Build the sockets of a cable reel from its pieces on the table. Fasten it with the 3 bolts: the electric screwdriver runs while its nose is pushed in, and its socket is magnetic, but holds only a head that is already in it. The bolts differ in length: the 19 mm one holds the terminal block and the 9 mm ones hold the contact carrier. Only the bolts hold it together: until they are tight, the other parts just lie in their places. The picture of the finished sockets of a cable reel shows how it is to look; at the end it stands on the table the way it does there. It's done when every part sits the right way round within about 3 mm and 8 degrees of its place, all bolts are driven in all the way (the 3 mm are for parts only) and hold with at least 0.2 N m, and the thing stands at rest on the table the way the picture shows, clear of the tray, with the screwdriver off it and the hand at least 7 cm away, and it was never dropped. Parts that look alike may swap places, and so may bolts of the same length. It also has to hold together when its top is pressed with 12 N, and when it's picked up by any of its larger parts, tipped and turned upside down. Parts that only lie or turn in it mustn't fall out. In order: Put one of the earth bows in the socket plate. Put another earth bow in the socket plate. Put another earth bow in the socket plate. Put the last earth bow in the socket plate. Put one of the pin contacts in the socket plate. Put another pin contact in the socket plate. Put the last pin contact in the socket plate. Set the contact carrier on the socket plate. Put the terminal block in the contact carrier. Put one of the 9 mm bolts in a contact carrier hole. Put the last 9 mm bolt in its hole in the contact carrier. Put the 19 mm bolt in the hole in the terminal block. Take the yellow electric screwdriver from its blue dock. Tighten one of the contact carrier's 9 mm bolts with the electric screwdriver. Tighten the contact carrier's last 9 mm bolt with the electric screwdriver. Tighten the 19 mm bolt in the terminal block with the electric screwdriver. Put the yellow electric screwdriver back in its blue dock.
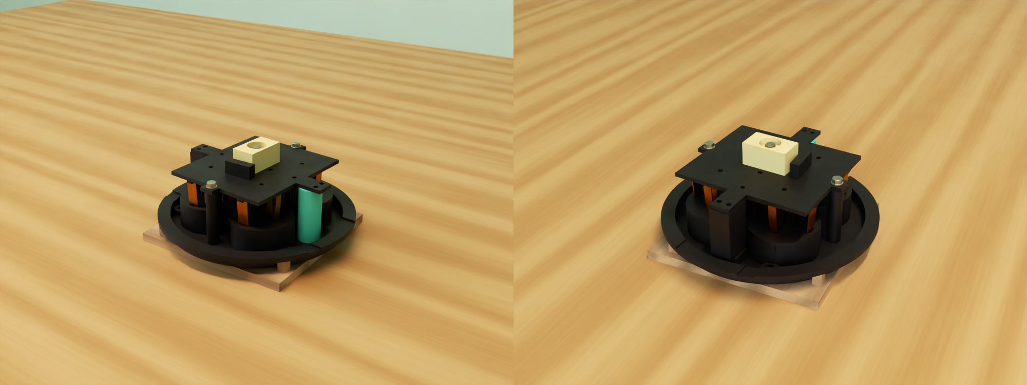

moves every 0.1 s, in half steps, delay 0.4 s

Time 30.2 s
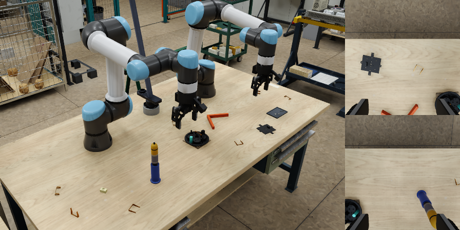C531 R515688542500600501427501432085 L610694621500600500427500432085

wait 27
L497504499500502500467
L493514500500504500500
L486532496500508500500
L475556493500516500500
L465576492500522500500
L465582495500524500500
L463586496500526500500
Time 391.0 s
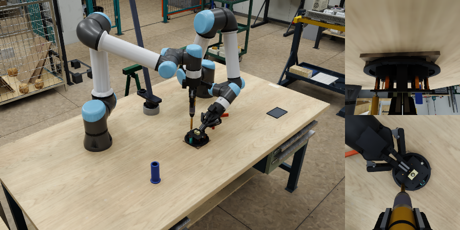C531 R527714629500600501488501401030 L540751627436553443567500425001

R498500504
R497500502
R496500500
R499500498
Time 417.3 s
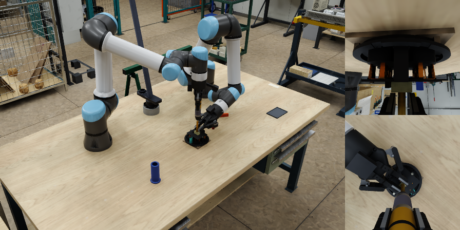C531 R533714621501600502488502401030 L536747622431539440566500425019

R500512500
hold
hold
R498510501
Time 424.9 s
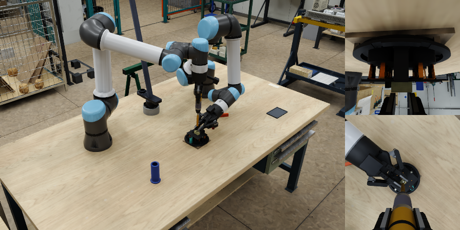C531 R534704621501600502488502401030 L536747622431539440566500425019

R441486419498500501500 L550450543
R438484418 L560440551
R441482419 L561438550
R444482419 L554442545
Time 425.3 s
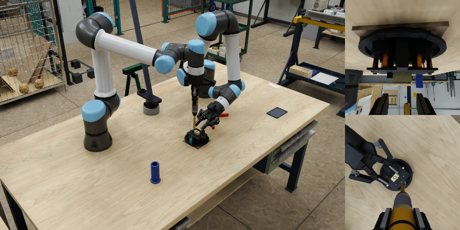C531 R527703612501600502488502401030 L538743625431540440566501425040

R442486416 L546448540
R443488413 L534462531
R442488411 L523476519
R440488412 L512488509
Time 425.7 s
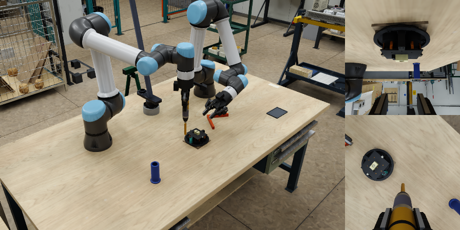C531 R515700594502600502488502401030 L550731634431539439566500425040

R441488414 L504496502
R442490416
R440488417 L500500500
R441492419
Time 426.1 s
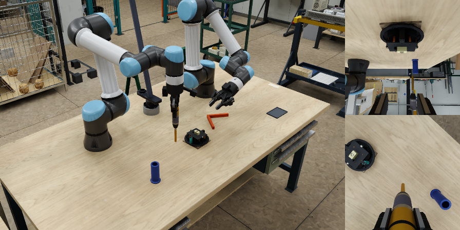C531 R503697575502600502488502401030 L557723641431539439566500425040

R443500418
R458528439
R481562472
R493580492
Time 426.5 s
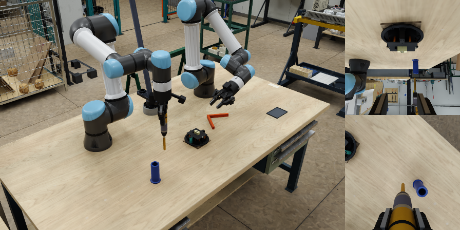C531 R490695557502600502488502401030 L558722642431540440566501425040

R497580499
R498574501
R502566503
R503552505
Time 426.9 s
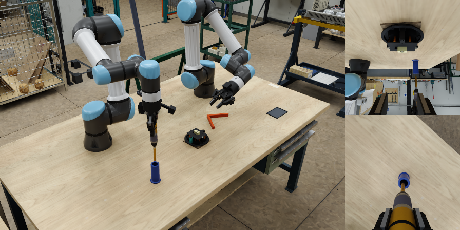C531 R481701544502600502488502401030 L558722642431540440566501425040

R502534503
R503516501
hold
hold
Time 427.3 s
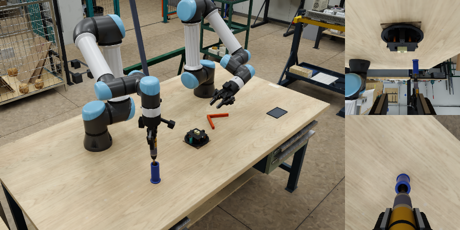C531 R480718544501600502488502401030 L558722642431540440566501425040

R500498500
hold
R500500500
R500502500
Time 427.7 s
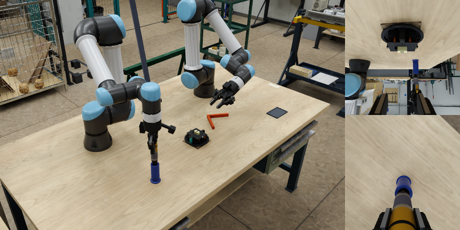C531 R481723545501600501488501401030 L558722642431540440566501425040

R502506499
R502510499
R500510500
R498510501
R500510500
R500510500
